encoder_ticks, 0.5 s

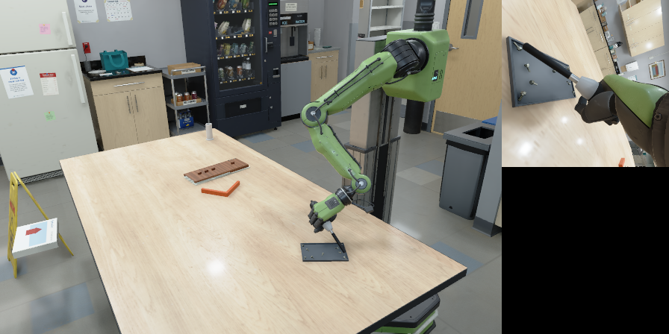R joints -47 45 100 -92 105, 33 -529 44, -51 -14 -85, 0 -99 16, 0, tips 35 64 102, 20 38 68, 5 37 68, -9 33 62. Torso joints 799. Base. Camera 812 -1390 778, -73 56 -40, 62 78 -4
1511,2565,3188,1004,3242,0,35,64,102,20,38,68,5,37,68,-9,33,62,799,0,0,2048

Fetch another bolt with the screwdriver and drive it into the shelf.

1512,2559,3179,1011,3241,0,34,65,102,21,45,58,6,46,58,-10,43,53,799,0,0,2048
